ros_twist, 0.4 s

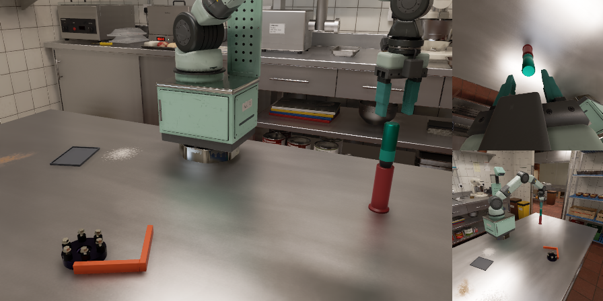R 153 543 247, 0 0 -100, 63 -78 0, 56. Camera 1084 568 480, -84 -40 -36, -42 91 0

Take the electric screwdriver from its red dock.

twist: {linear: {x: 0.006, y: 0.000, z: -0.018}, angular: {x: -0.01, y: 0.00, z: 0.00}}
gripper: {position: 0.052}
